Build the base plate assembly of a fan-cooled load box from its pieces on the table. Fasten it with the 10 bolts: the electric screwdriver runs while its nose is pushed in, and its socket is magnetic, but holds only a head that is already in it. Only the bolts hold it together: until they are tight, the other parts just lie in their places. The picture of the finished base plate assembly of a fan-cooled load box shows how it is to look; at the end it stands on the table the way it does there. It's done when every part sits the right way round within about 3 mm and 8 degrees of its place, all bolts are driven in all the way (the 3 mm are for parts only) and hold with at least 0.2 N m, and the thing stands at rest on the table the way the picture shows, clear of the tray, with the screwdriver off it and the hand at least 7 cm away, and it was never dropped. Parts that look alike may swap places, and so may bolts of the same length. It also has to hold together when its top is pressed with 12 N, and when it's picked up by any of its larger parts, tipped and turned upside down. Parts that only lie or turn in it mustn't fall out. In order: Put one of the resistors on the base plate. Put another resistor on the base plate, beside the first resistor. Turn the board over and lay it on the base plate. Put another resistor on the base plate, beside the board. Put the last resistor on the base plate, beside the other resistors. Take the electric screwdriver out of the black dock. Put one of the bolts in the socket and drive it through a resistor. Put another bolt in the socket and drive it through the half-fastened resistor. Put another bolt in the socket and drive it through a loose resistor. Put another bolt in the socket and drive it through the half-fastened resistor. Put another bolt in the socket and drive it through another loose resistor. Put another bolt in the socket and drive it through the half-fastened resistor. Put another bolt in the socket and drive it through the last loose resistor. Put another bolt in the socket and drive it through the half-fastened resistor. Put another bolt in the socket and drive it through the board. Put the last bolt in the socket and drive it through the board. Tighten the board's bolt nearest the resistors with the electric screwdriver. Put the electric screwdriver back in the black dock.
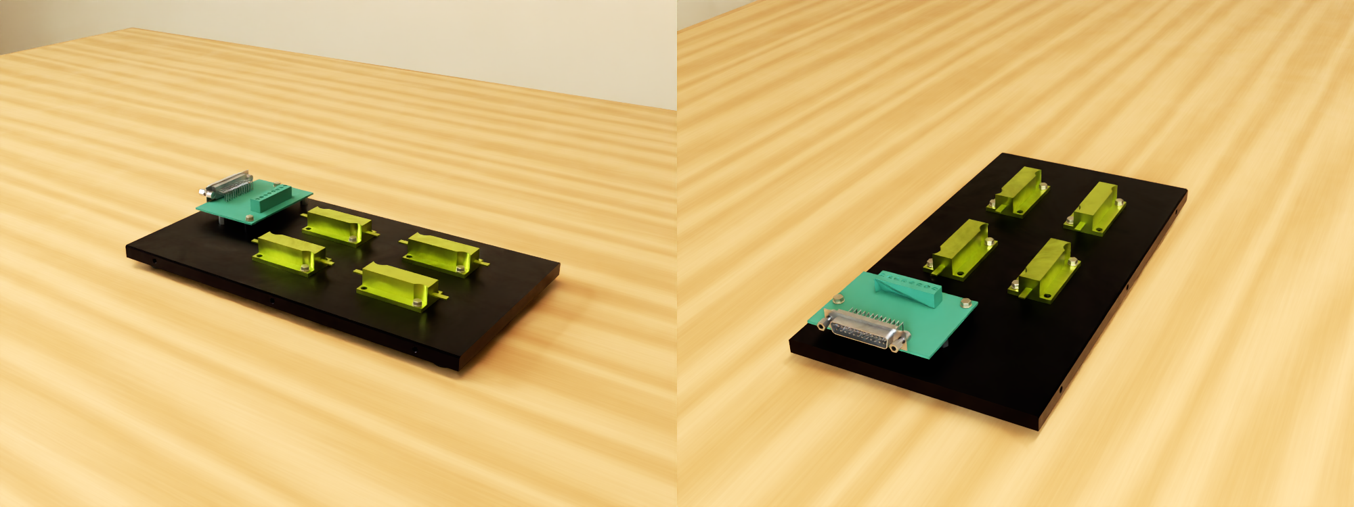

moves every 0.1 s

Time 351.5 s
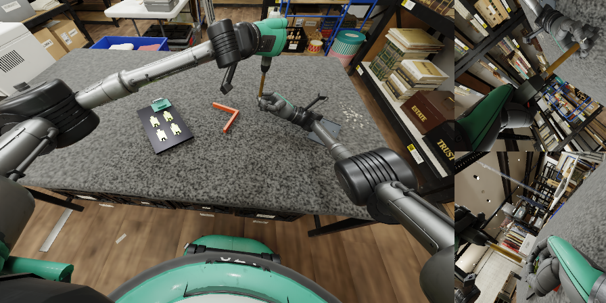C557 R526592360410474466466497594000t518540607i519552608m507545563r490543556l478542551e569572278 L527548376508508599402481510000t534436603i520461567m505462567r491467564l479469562e424548298

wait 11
Lm500494491
hold
hold
hold
hold
hold
hold
hold
Ll499492487
hold
hold
hold
Lr498493488
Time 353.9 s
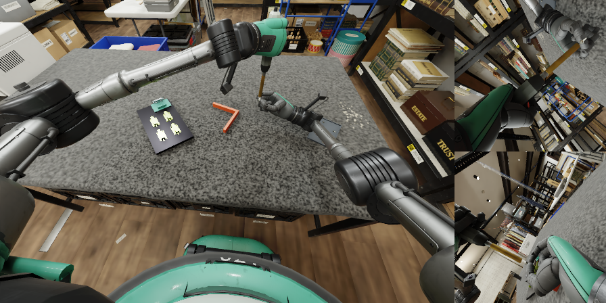C557 R526592360410474466466497594000t518540607i519552608m507545563r490543556l478542551e569572278 L527548376508508599402481510000t534436603i520461567m506463567r491467564l479469562e424548298

R500500500500501499500 L501499498
R501500497500503499500 L502498494499501500500
R502499492500507500500i501496498 L504497490499502500500
R504497487500512501500e531538452 L504496486500503500500r499493488
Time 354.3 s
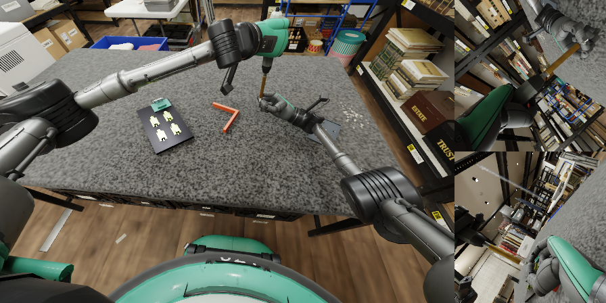C557 R527592359407475472472497596000t518541607i519552608m507545563r490543556l478542551e574579272 L529547373510508599402481511000t534436603i520461567m506463567r490467564l479469562e424548298

R505496482500516500500 L505495484500503500500l499492486
R505496478500519500500 L505495484500503500500
R505496477500521500500 L505494485499503500500
R503496478500520501500 L504495485499503500500m500493492
